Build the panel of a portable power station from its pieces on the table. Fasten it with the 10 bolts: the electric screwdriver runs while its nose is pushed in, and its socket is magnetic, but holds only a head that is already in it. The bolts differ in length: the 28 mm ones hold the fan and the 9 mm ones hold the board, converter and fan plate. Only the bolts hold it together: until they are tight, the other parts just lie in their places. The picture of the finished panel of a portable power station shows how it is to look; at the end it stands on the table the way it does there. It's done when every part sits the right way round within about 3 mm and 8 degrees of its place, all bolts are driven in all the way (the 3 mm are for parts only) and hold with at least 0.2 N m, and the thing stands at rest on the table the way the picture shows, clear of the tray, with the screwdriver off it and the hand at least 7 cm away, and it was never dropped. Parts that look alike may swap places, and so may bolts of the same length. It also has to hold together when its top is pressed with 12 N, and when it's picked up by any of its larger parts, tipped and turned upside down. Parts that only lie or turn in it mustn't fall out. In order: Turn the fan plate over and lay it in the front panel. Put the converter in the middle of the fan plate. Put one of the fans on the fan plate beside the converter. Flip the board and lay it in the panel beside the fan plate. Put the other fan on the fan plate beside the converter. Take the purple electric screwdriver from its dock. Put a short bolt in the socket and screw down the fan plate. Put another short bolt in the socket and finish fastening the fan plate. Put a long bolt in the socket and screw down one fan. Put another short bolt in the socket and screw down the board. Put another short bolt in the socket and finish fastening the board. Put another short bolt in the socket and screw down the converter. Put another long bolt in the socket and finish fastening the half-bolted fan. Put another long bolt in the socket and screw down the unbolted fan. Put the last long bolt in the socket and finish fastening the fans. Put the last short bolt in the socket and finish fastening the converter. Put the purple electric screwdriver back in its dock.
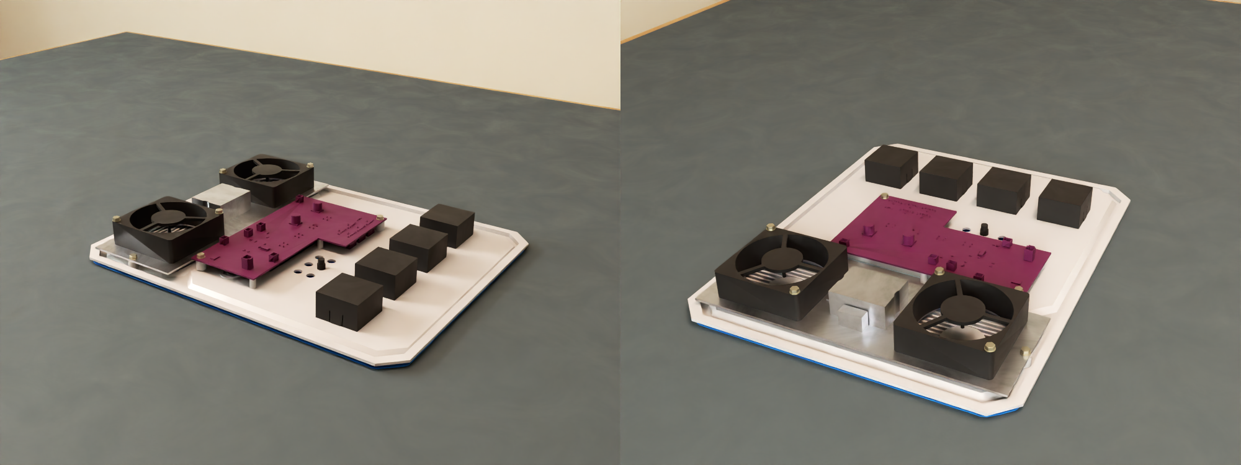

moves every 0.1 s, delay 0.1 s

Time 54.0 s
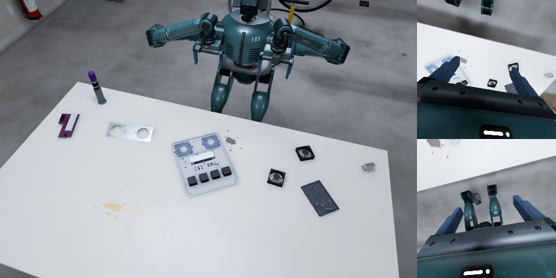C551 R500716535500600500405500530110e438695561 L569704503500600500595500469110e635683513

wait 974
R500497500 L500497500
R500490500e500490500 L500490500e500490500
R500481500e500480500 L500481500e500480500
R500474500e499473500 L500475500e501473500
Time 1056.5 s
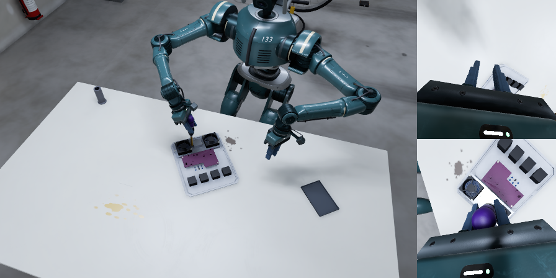C551 R483748463539591487470500405032e445695544 L565749425485597482424477439030e646688449

R500494505
R499494506
R498494506
R497494505
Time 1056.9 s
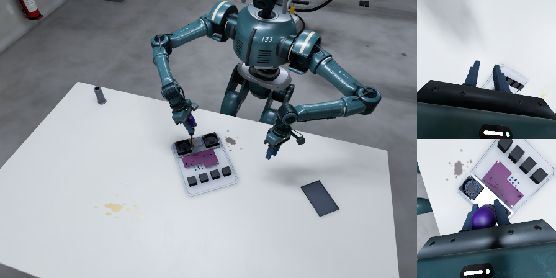C551 R483748463539591487470499405032e445694544 L565749425485597482424477439030e646688449

R497494503
R498494502
R500494502
hold
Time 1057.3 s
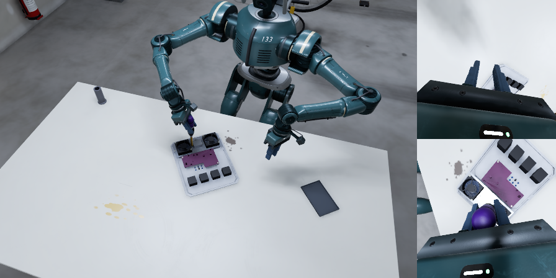C551 R482748463539591488470500405032e445695544 L565749425485597482424477439030e646688449

R500494505
hold
R499494505
hold
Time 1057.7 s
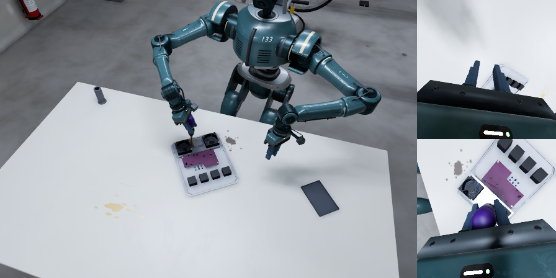C551 R483748463539591488470500405032e445695544 L565749425485597482424477439030e646688449

hold
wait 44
R499495505
R498495505
R498496504
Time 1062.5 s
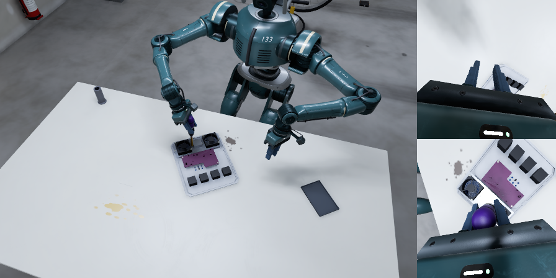C551 R483748463539591487470500405032e445695544 L565749425485597482424477439030e646688449

hold
R499495504
hold
R500495505
hold
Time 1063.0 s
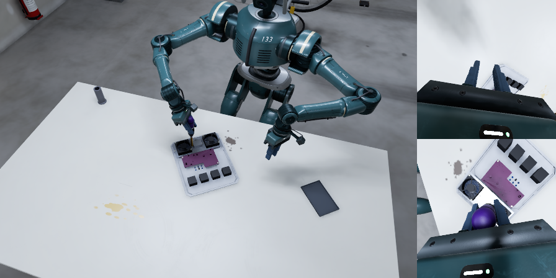C551 R482749463539591488470500405032e445695544 L565749425485597482424477439030e646688449

R499496505
R498497505
R498499505
R499502505499500500500
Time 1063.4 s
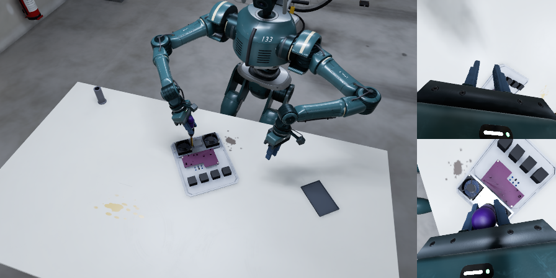C551 R482749463539591487470500405032e445695544 L565749425485597482424477439030e646688449

R499502505
R499501505
R499501505
hold
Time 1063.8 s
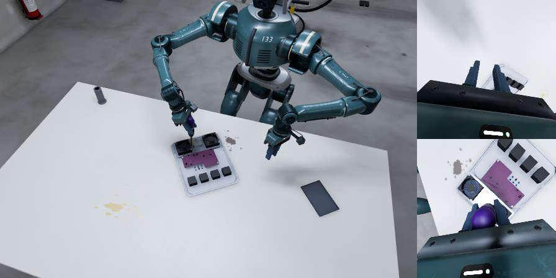C551 R482750463539591487470500405032e445696544 L565749425485597482424477439030e646688449

hold
hold
hold
hold
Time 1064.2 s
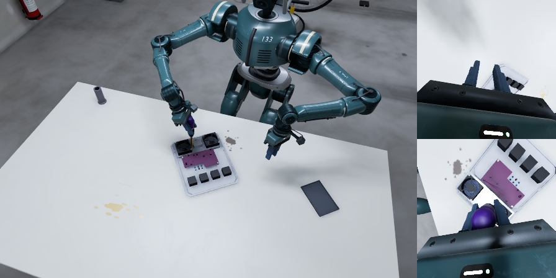C551 R482750463539591487470500405032e445696544 L565749425485597482424477439030e646688449

hold
hold
R499501505
hold
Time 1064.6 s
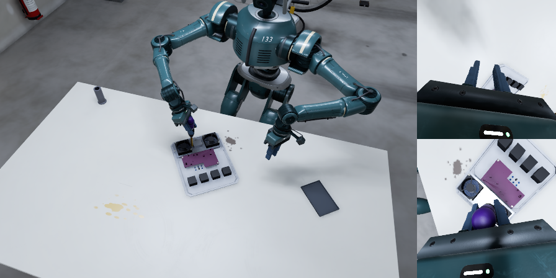C551 R482750463539591487470500405032e445696544 L565749425485597482424477439030e646688449

hold
hold
hold
hold
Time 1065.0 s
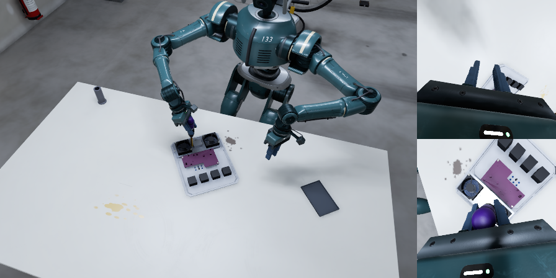C551 R482750463539591487470500405032e445696544 L565749425485597482424477439030e646688449

hold
R499501505
hold
hold
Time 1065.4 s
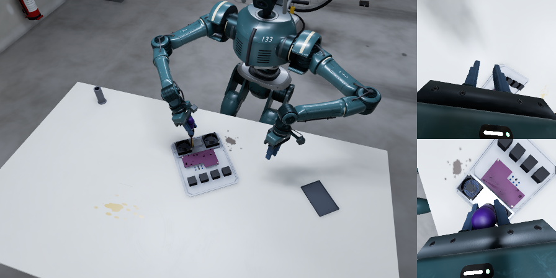C551 R482750463539591487470500405032e445696544 L565749425485597482424477439030e646688449

hold
hold
hold
hold
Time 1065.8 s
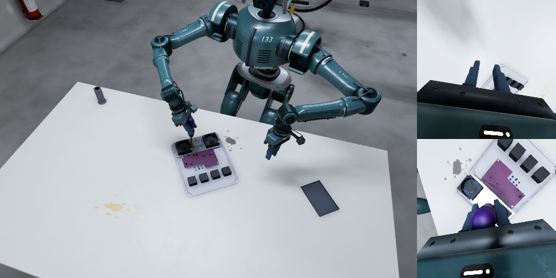C551 R482750463539591487470500405032e445696544 L565749425485597482424477439030e646688449

hold
hold
R499501505
hold
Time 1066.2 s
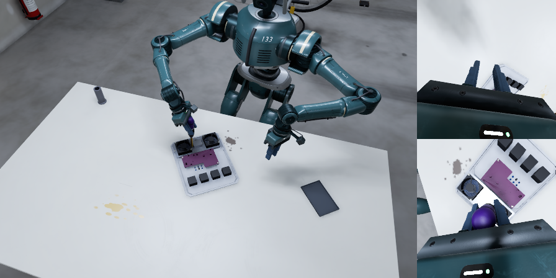C551 R482750463539591487470500405032e445696544 L565749425485597482424477439030e646688449

hold
hold
R500500505
hold
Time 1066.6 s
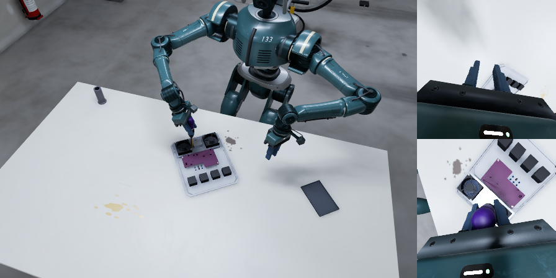C551 R482751463539591487470500405032e445696544 L565749425485597482424477439030e646688449

hold
hold
hold
R499500505
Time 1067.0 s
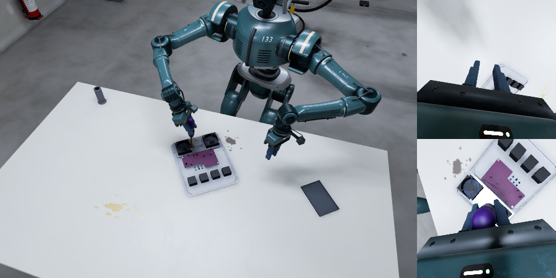C551 R483751463539591488471500404032e445696544 L565749425485597482424477439030e646688449

hold
hold
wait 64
R499499505
R499497505
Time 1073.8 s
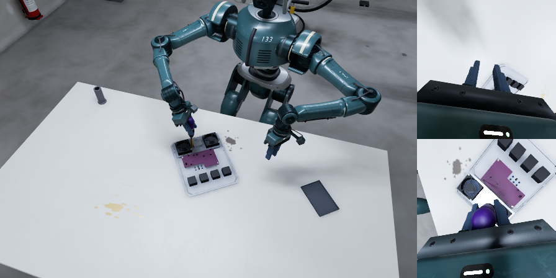C551 R483751463539591487470500405032e445696544 L565749425485597482424477439030e646688449

R499491505
R499485505
R497476506500501500500
R494464508500502501500
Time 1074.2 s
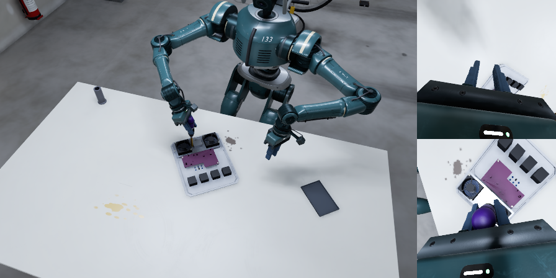C551 R483748463539591487470499405032e445695545 L565749425485597482424477439030e646688449

R486465512501506501500
R477470518502510502500
R465477524503515503500
R456483529504518503500
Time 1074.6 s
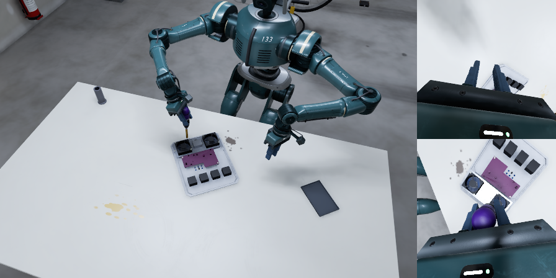C551 R476737467535593486460501408032e443690548 L565749425485597482424477439030e646688449

R450488533504521503500
R450489533504522504500
R450489534504522504500
R450488534503522504500
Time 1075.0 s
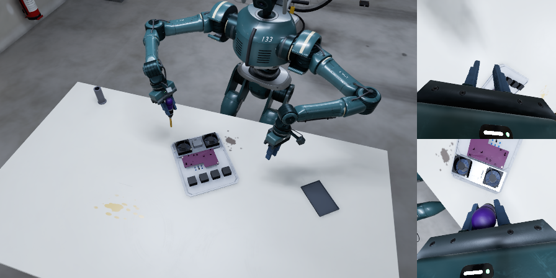C551 R456734479525595483434504425032e437686562 L565749425485597482424477439030e646688449

R449488534502522503500
R449489533502522503500
R449490533501522503500
R449490533500522503500
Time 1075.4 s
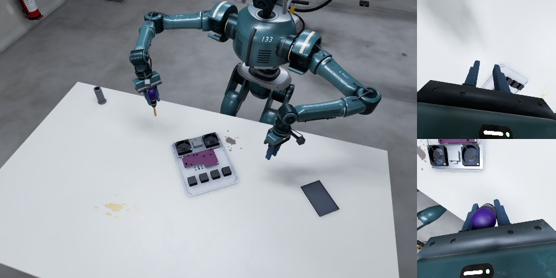C551 R436732491515597481414503450032e435684576 L565749425485597482424477439030e646688449

R449490534500522503500
R449489534500523503500
R450489534499523503500
R450490534498522503500
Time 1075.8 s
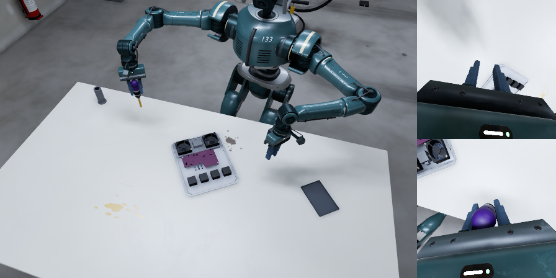C551 R415729503504598478402499480032e435683586 L565749425485597482424477439030e646688449

R449490534497522503500
R449490534497523502500
R450490534497523502500
R450491534496522502500
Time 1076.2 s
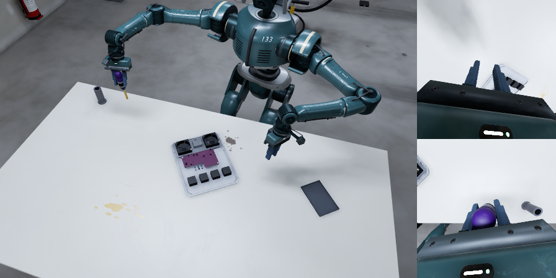C551 R395727515493597476401496513032e435683593 L565749425485597482424477439030e646688449

R450490534495522503500
R450490535495523502500
R450489534494522502500
R449489534494522502500
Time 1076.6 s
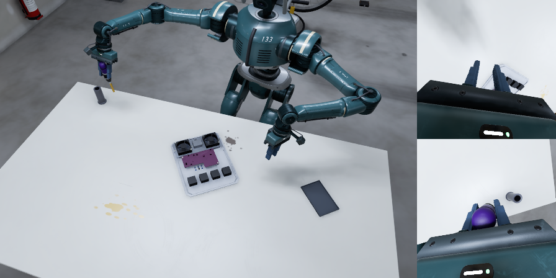C551 R375725527482595475410495544032e436683595 L565749425485597482424477439030e646688449

R451491533493521502500e499491490
R455494530493519502500 Le500494500
R463498526494516502500e499496485
R473502519496512501500 Le500494500
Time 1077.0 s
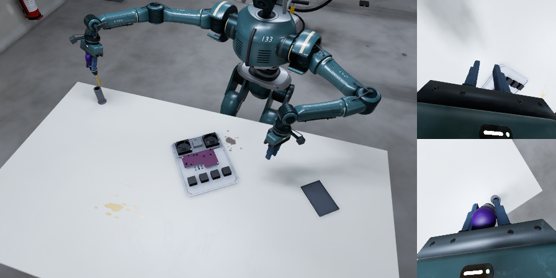C551 R355723538472592474427497568032e435681591 L565749425485597482424478438030e646688449

R484505514497507501500e499502491
R493503506 L500494503e500493500
R497502507e500502499
Le500494500
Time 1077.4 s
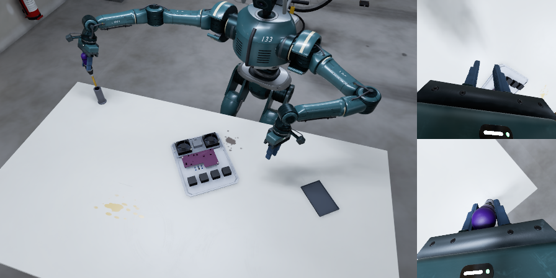C551 R350726542469591474433498574032e435682587 L565749425486597482424478439030e646688449

Re500501499
R500497502 Le499495500
Re500502499
Le500496500
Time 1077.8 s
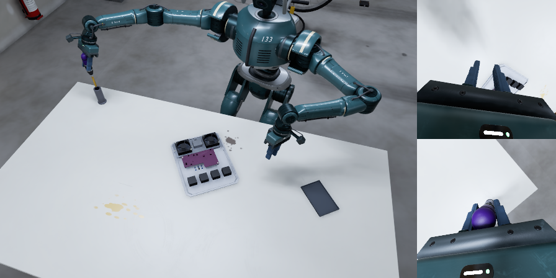C551 R350726542469591474433498574032e435682587 L565749425486597482424478438030e646688449

hold
hold
hold
hold
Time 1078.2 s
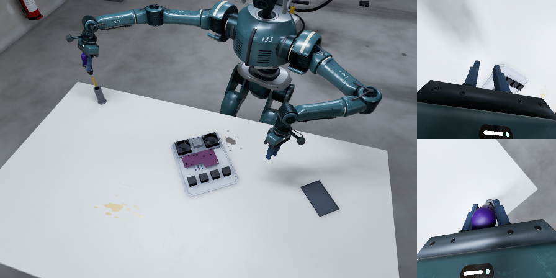C551 R350725541469591474433498574032e435681588 L565748425485597482424477439030e646687450

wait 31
R499499505
R499501505
R500505505499500499500
R500511505498500499500
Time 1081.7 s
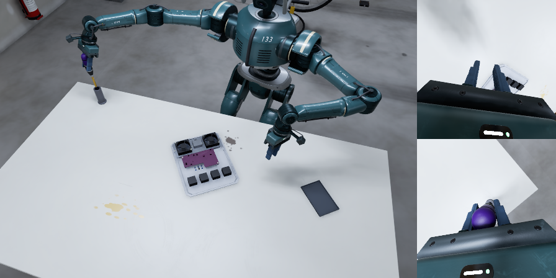C551 R350726541469591474433498574032e435682588 L565749425485597482424477439030e646688449

R500519505
R499526506
R499529505
R499530505
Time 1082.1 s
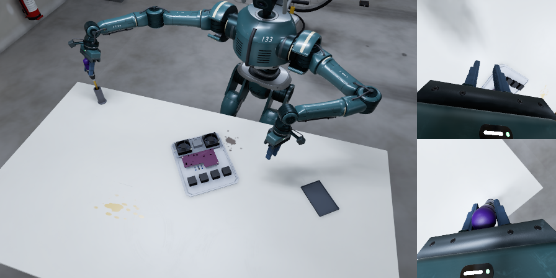C551 R350734541469591473433500574032e435685589 L565749425485597482424477439030e646688449

R500528504
R500523505
R499515505
R499508505
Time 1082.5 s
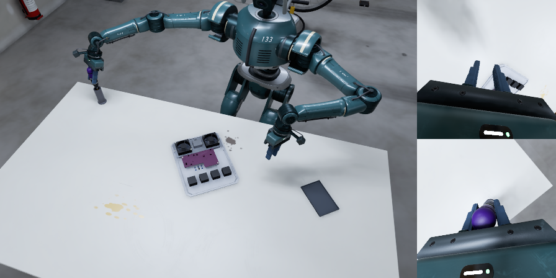C551 R350747541469591473433500574032e435690588 L565749425485597482424477439030e646688449

R499505504
R499504504
R499503504
R499502505
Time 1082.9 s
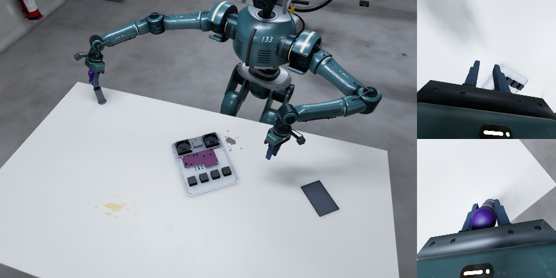C551 R350751541470591473433500574032e435692587 L565749425485597482424477439030e646688449

hold
R499499505
hold
hold
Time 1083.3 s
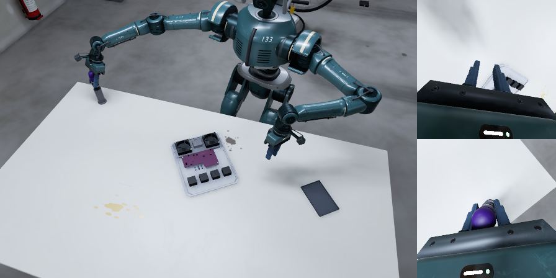C551 R350751541469591472433500574032e435692587 L565749425485597482424477439030e646688449

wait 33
R499500505500500499520
hold
R500499504499500500500
hold
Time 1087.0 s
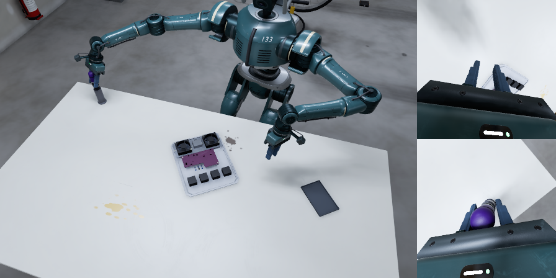C551 R350752542470591473433500574044e435692586 L565749425485597482424477439030e646688449

hold
hold
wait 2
R499497504
R499496504
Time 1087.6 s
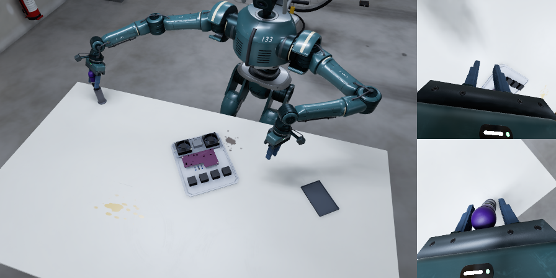C551 R350752541469591472433500574052e435692587 L565749425485597482424477439030e646688449

R499489504
R498478504
R498468504
R499463505
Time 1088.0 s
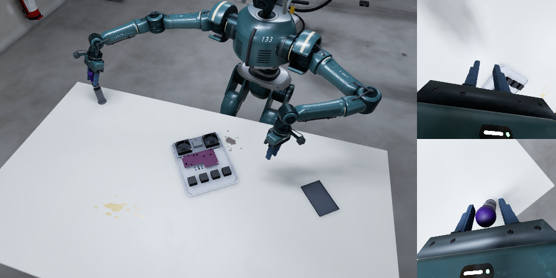C551 R350746541469591472433500574052e435691587 L565749425485597482424477439030e646688449

R499461505
R499460505
R499464505
R499472505
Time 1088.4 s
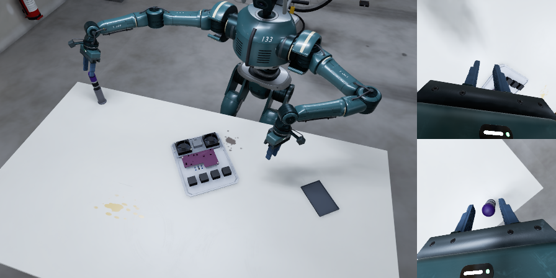C551 R350730541469591472433500574052e435685588 L565749425485597482424477439030e646688449

R499482505
R499491505
hold
hold
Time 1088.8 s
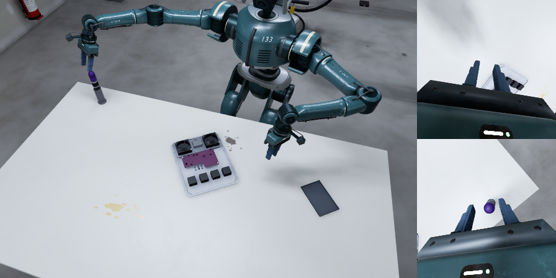C551 R350724541470591472433500574052e435682587 L565749425485597482424477439030e646688449

hold
hold
hold
hold
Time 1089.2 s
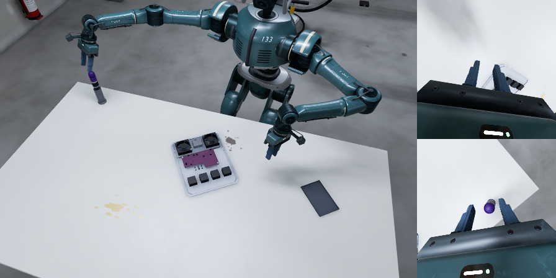C551 R350725541470591472433500574052e435682587 L565749425485597482424477439030e646688449

hold
hold
hold
hold
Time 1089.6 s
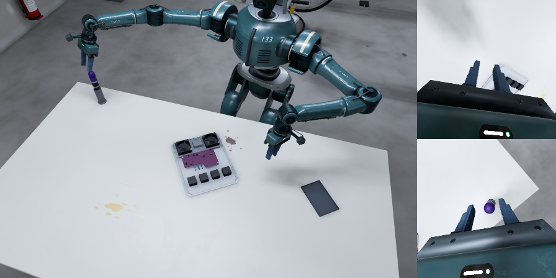C551 R350725541470591472433500574052e435682587 L565749425485597482424477439030e646688449

done
